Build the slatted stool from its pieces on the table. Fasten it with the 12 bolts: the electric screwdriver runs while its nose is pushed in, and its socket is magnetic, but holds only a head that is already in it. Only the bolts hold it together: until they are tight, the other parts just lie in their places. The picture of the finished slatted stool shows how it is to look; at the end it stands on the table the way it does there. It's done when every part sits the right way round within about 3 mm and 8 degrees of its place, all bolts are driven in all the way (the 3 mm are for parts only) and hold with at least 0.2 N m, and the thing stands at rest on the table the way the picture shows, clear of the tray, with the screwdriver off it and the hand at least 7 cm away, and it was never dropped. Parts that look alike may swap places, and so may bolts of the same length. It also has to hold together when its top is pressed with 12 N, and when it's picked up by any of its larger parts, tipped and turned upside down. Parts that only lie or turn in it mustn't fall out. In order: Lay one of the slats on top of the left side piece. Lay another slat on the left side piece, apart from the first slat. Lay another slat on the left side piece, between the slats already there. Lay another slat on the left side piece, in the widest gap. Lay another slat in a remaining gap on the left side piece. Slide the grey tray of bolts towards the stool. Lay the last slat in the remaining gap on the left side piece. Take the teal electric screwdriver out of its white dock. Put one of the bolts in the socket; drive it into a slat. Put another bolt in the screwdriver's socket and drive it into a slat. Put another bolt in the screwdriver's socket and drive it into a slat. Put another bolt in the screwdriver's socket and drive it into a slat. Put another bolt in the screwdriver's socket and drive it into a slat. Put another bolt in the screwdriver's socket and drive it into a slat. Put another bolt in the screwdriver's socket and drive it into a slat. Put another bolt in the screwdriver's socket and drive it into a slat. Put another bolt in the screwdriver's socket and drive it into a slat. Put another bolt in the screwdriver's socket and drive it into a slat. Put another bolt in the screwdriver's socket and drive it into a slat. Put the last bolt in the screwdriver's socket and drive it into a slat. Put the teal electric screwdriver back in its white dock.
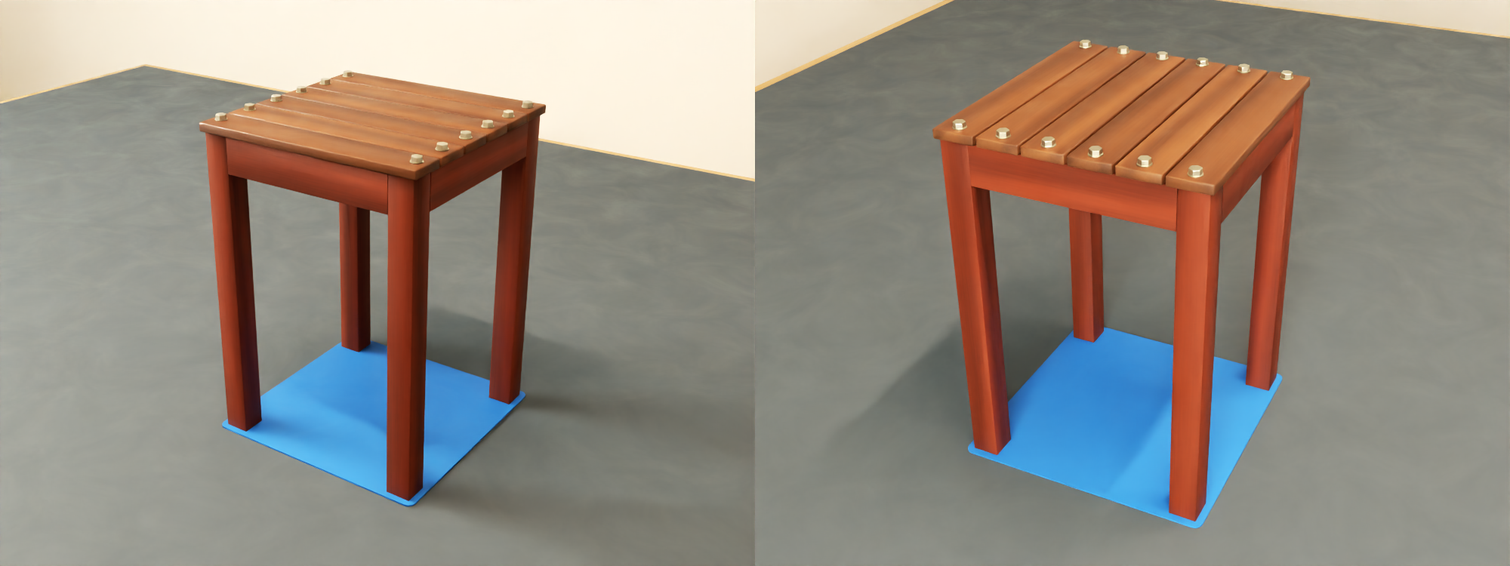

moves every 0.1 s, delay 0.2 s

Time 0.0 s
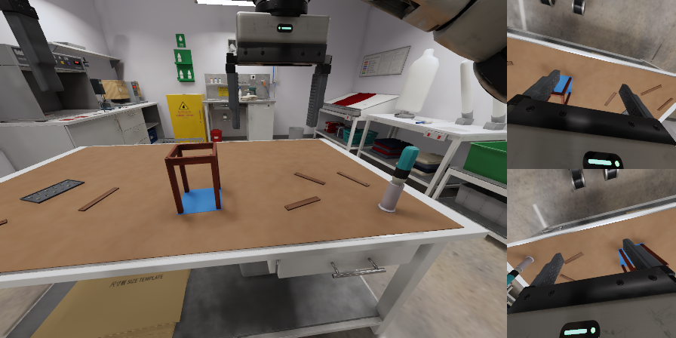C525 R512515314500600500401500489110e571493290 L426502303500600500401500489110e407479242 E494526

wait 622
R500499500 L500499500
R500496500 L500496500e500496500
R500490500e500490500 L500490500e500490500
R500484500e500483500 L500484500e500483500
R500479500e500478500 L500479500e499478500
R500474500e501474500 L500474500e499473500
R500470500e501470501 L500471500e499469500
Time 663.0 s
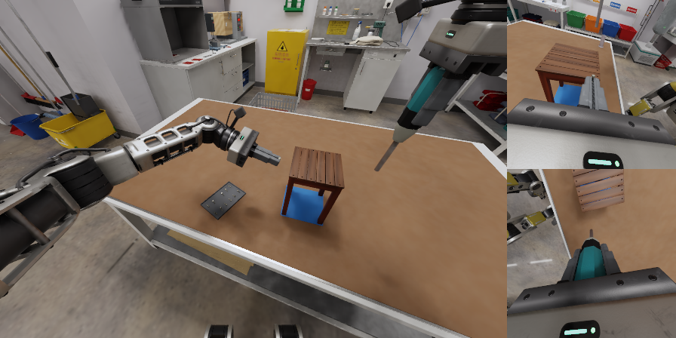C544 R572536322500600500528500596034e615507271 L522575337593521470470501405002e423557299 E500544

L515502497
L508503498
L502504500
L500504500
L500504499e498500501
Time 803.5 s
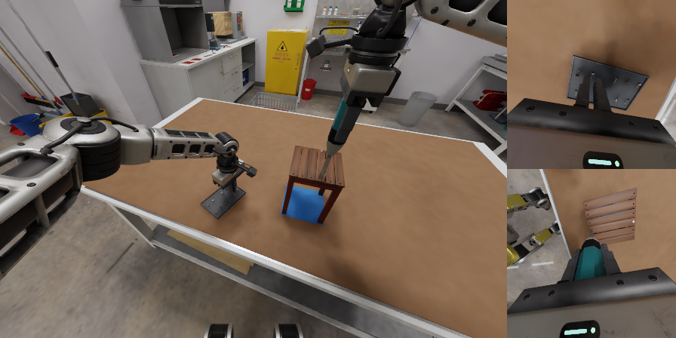C544 R544547327499600499527501596034e602511288 L479627351500600500439500420009e432541306 E500544

hold
hold
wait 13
R500500499500500499500
R499503499
R499506499
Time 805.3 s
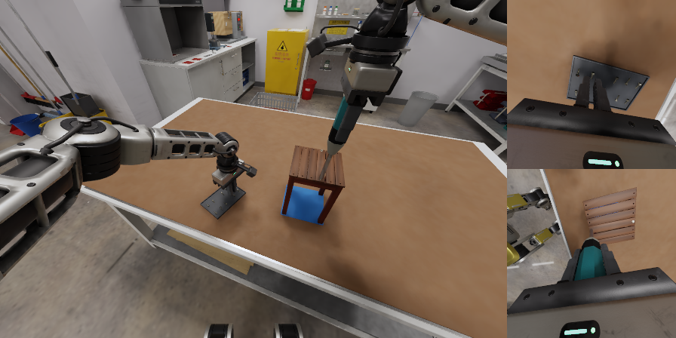C544 R544547326499600499527501596034e602512288 L479627351500600500439500420009e432541306 E500544

R500507499500500499500
R500505499
hold
hold
hold
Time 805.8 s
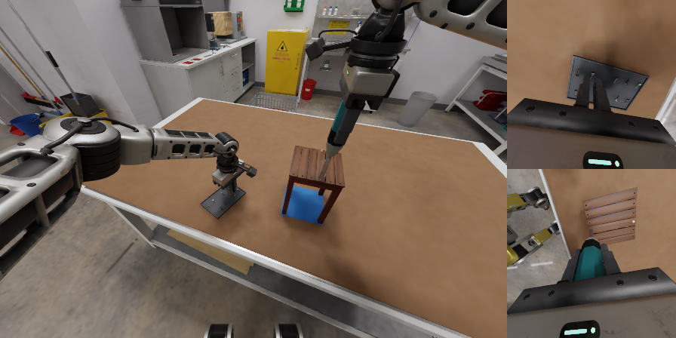C544 R544548326500600500528500596034e602512288 L480627351500600500439500420009e432541306 E500544

hold
hold
hold
hold
hold
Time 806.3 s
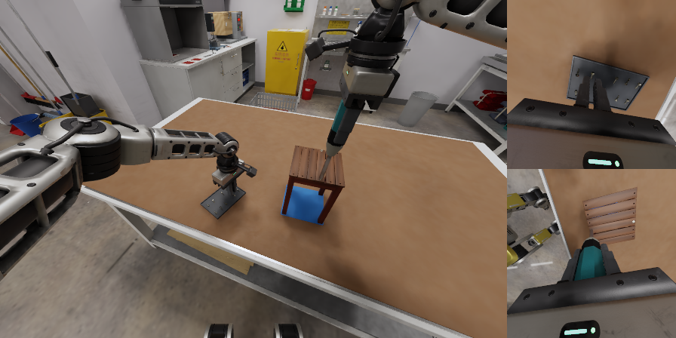C544 R544548326500600500528500596034e602512288 L480627351500600500439500420009e432541306 E500544

hold
hold
hold
hold
hold
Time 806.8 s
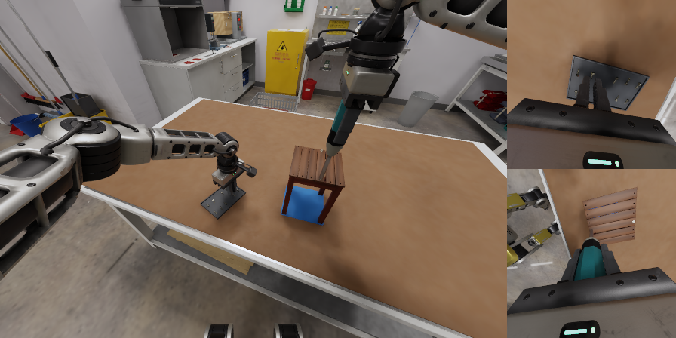C544 R544548326500600500528500596034e602512288 L480627351500600500439500420009e432541306 E500544

hold
hold
hold
hold
hold
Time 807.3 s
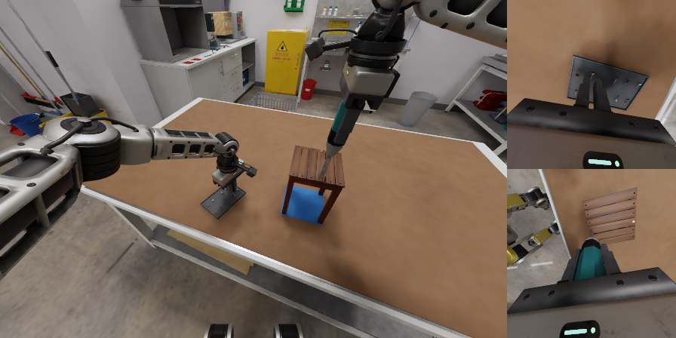C544 R544548326500600500528500596034e602512288 L479627351500600500439500420009e432541306 E500544

hold
hold
hold
hold
hold
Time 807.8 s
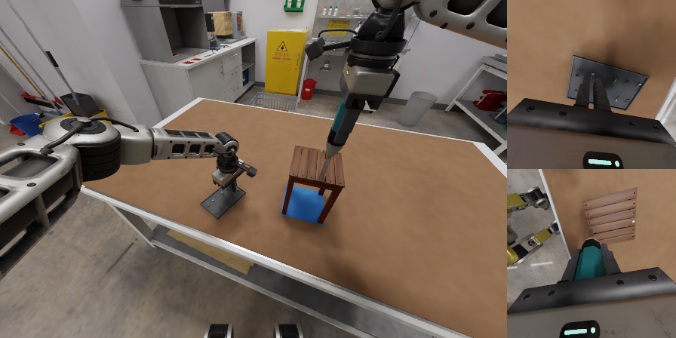C544 R544548326500600500528500596034e602512288 L479627351500600500439500420009e432541306 E500544

hold
hold
hold
hold
hold
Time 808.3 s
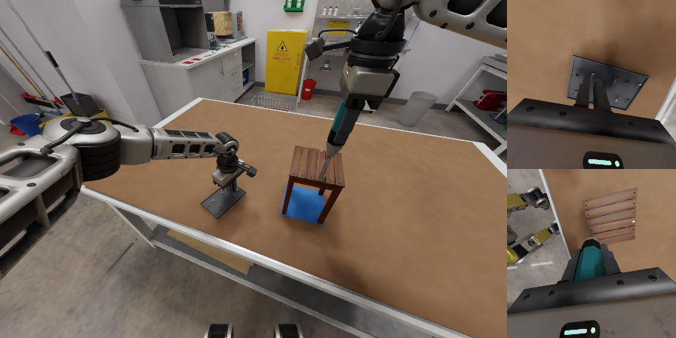C544 R544548326500600500528500596034e602512288 L479627351500600500439500420009e432541306 E500544

hold
hold
hold
hold
hold
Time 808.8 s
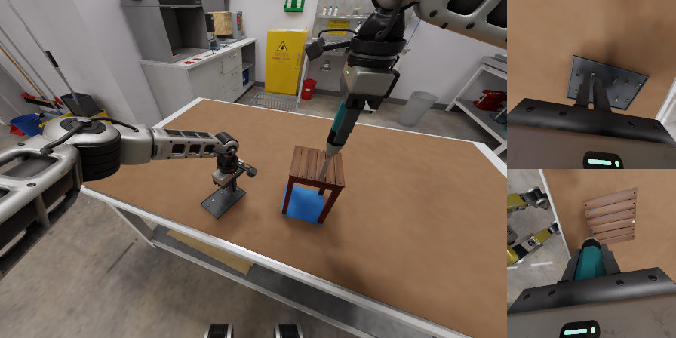C544 R544548326500600500528500596034e602512288 L479627351500600500439500420009e432541306 E500544

hold
hold
hold
hold
hold
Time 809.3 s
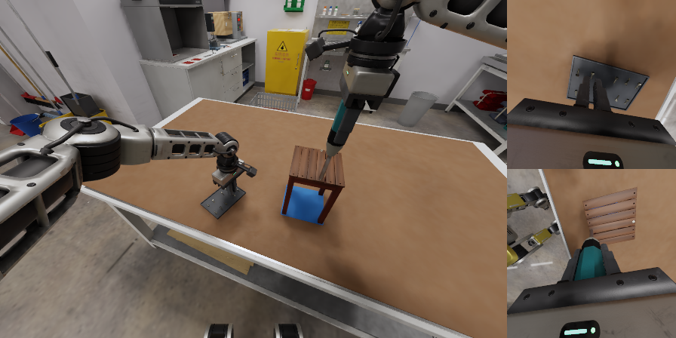C544 R544548326500600500528500596034e602512288 L479627351500600500439500420009e432541306 E500544

hold
hold
hold
hold
hold
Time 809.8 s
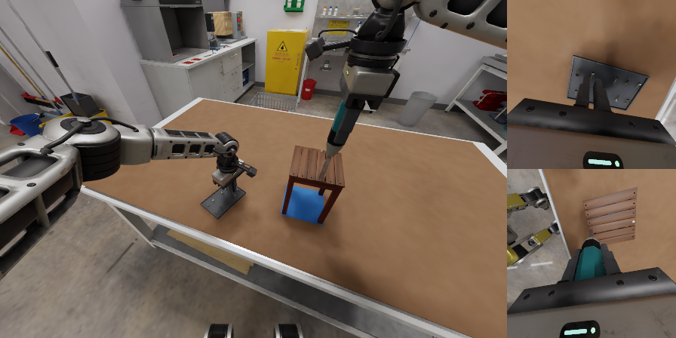C544 R544548326500600500528500596034e602512288 L479627351500600500439500420009e432541306 E500544

hold
hold
hold
hold
hold
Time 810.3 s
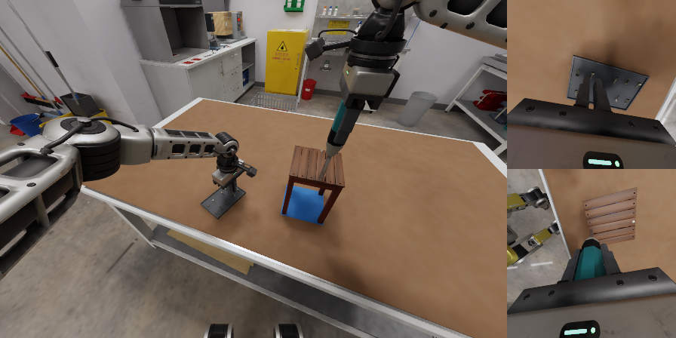C544 R544548326500600500528500596034e602512288 L479627351500600500439500420009e432541306 E500544

hold
hold
hold
hold
hold
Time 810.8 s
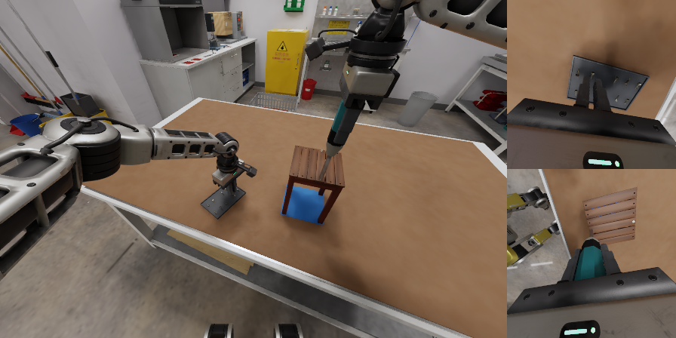C544 R544548326500600500528500596034e602512288 L479627351500600500439500420009e432541306 E500544

hold
hold
hold
hold
hold
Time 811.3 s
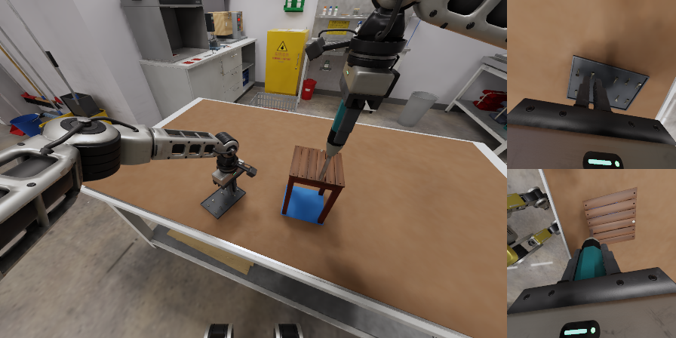C544 R544548326500600500528500596034e602512288 L480627351500600500439500420009e432541306 E500544

hold
R501504499
R503504498
R505503497
R506503496499500499500
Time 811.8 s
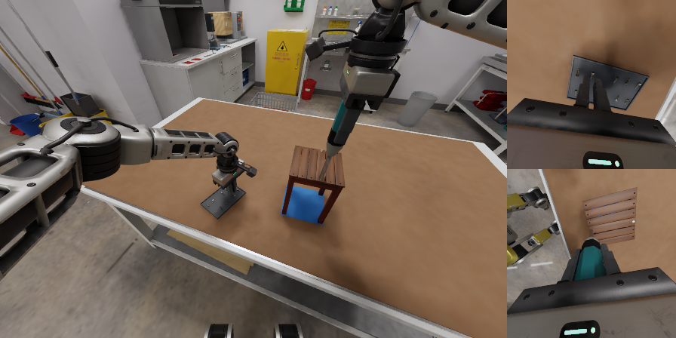C544 R544548326500600501527499596034e603512288 L479627351500600500439500420009e432541306 E500544

R506503496
hold
R502505498498500499500
R502503498
R501503499
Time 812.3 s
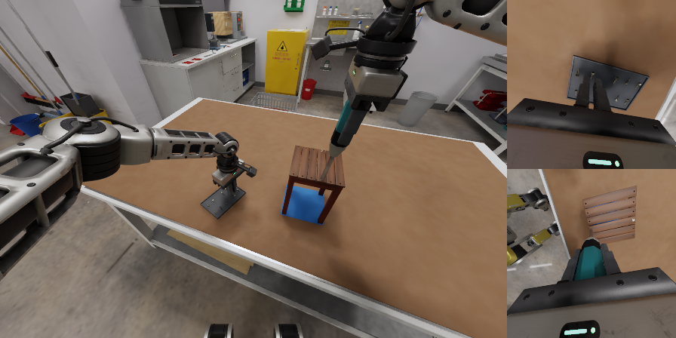C544 R545548325498600502527499596034e605512286 L479627351500600500439500420009e432541306 E500544

R500503500
R498504501
R497503501
R497503501
hold
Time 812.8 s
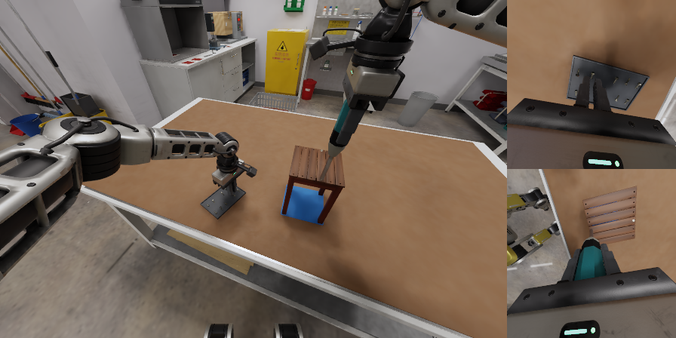C544 R544548326500600501527499596034e603512288 L480627351500600500439500420009e432541306 E500544

R499504500
hold
hold
R499503500
hold
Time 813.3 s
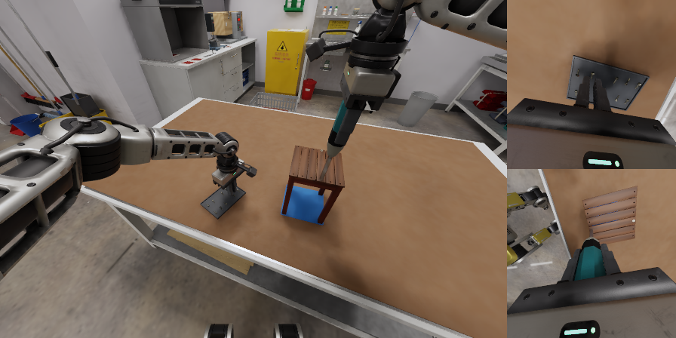C544 R544548326501600500528499596034e603512288 L479627351500600500439500420009e432541306 E500544

hold
hold
hold
hold
hold
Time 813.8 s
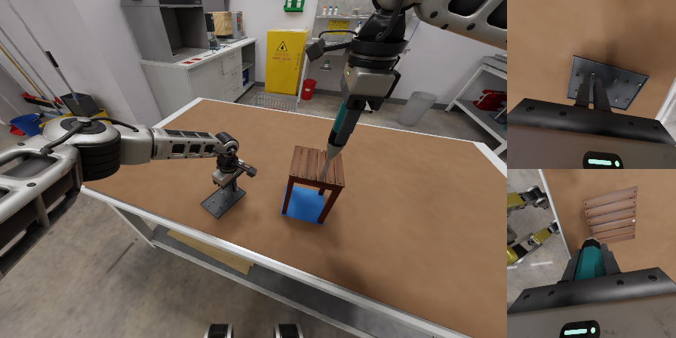C544 R544548326501600500528500596034e603512288 L479627351500600500439500420009e432541306 E500544

hold
hold
hold
hold
hold
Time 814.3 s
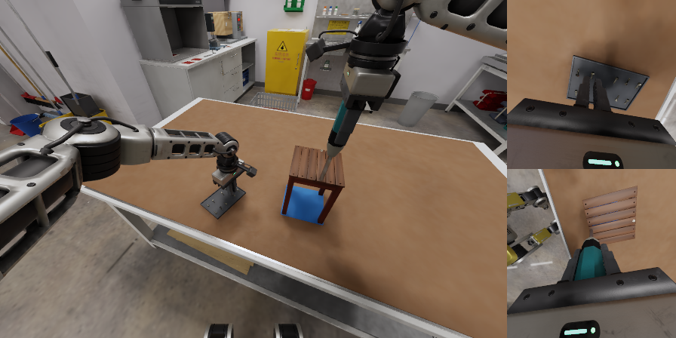C544 R544548326501600500528500596034e603512288 L479627351500600500439500420009e432541306 E500544

hold
hold
hold
hold
hold
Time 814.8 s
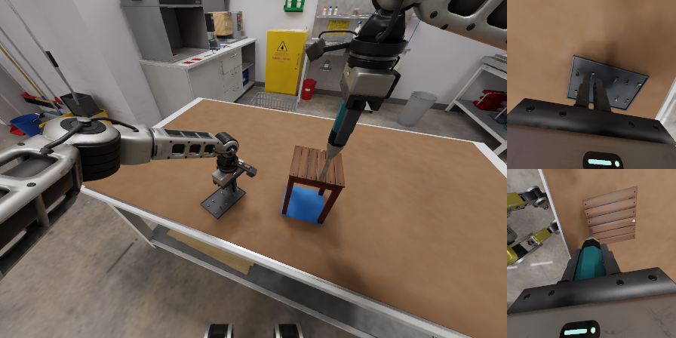C544 R544548326501600500528500596034e603512288 L479627351500600500439500420009e432541306 E500544

hold
hold
hold
hold
hold
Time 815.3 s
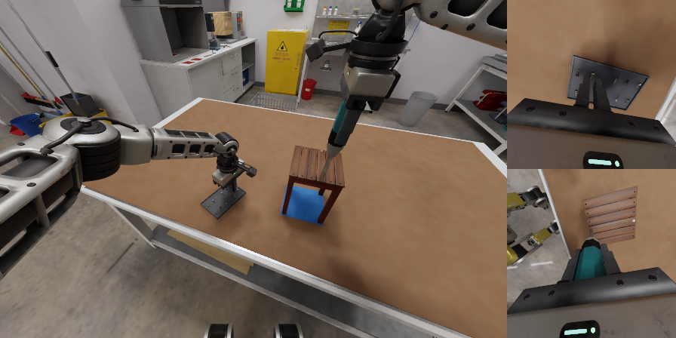C544 R544548326501600500528500596034e603512288 L479627351500600500439500420009e432541306 E500544

hold
hold
hold
hold
hold
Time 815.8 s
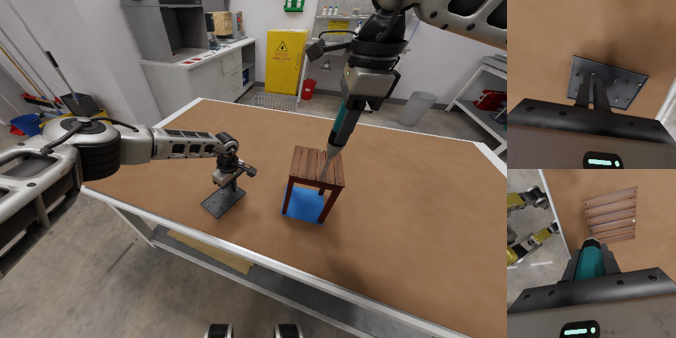C544 R544548326501600500528500596034e603512288 L479627351500600500439500420009e432541306 E500544

hold
hold
hold
hold
hold
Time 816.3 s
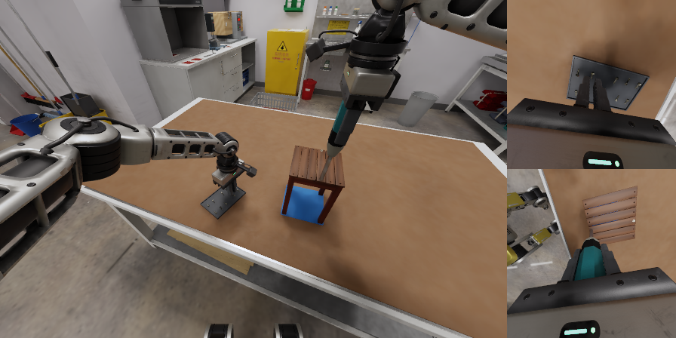C544 R544548326501600500528500596034e603512288 L479627351500600500439500420009e432541306 E500544

hold
hold
hold
hold
hold
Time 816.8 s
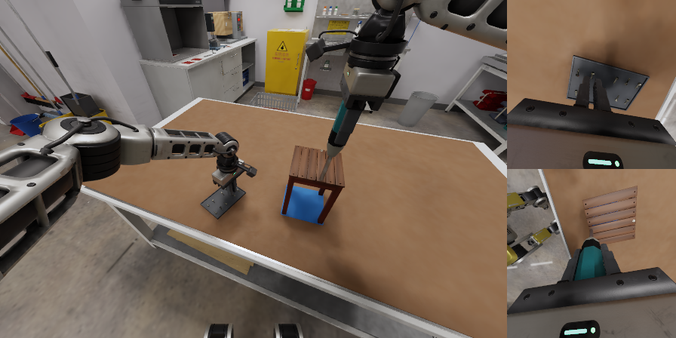C544 R544548326501600500528500596034e603512288 L479627351500600500439500420009e432541306 E500544

hold
hold
hold
hold
hold
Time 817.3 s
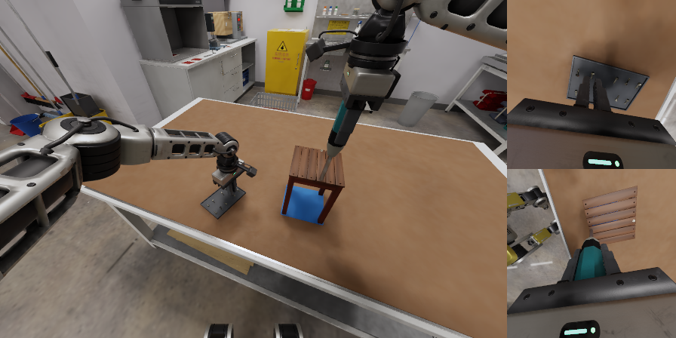C544 R544548326501600500528500596034e603512288 L479627351500600500439500420009e432541306 E500544

hold
hold
hold
hold
hold
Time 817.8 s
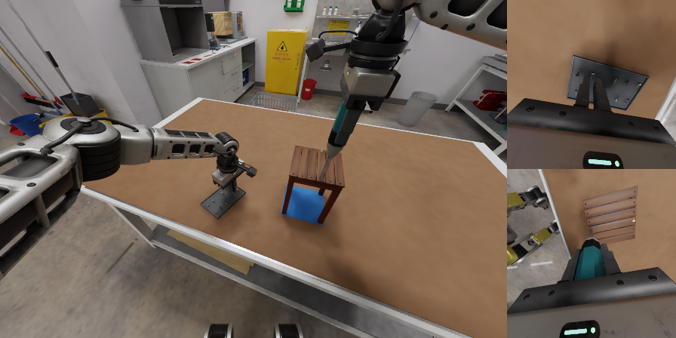C544 R544548326501600500528500596034e603512288 L479627351500600500439500420009e432541306 E500544

hold
hold
hold
hold
hold
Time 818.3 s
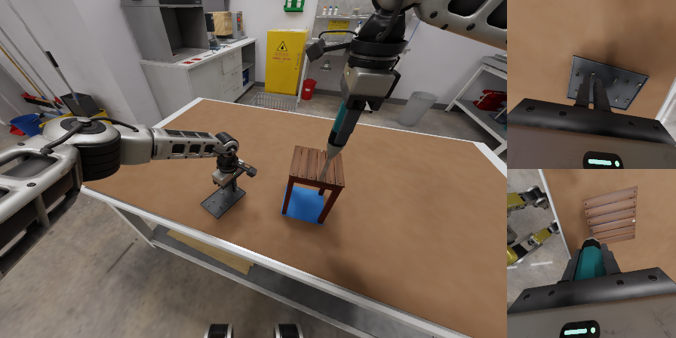C544 R544548326501600500528500596034e603512288 L479627351500600500439500420009e432541306 E500544

hold
hold
hold
L500501500
L500506501
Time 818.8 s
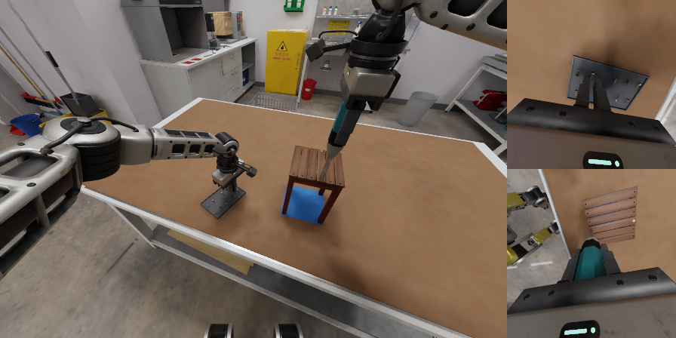C544 R544548326501600500528500596034e603512288 L479627351500600500439500420009e432541306 E500544

L499512501
L499512501
L500507500
L500502500
hold
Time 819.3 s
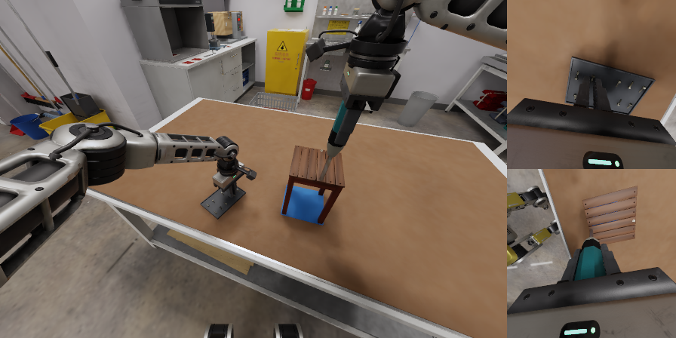C544 R544548326501600500528499596034e603512288 L479631351500600500439500420009e434544306 E500544

hold
hold
hold
hold
hold
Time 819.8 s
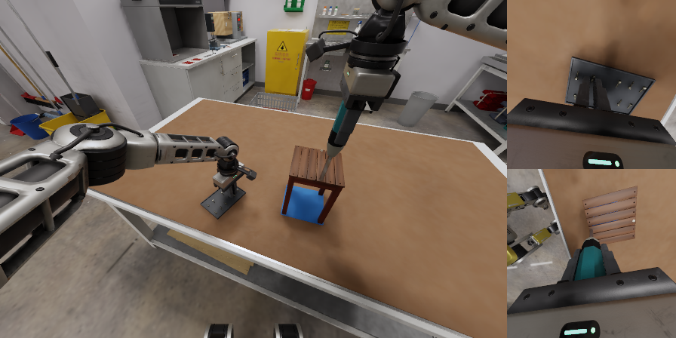C544 R544548326501600500528499596034e603512288 L479631351500600500439500420009e434544306 E500544

hold
hold
hold
hold
hold
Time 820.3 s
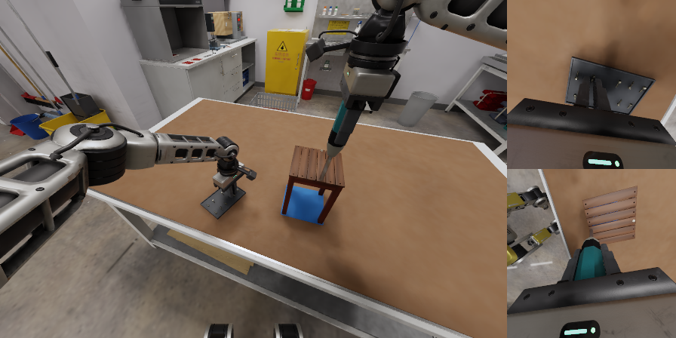C544 R544548326501600500528499596034e603512288 L479631351500600500439500420009e434544306 E500544

hold
hold
hold
hold
hold
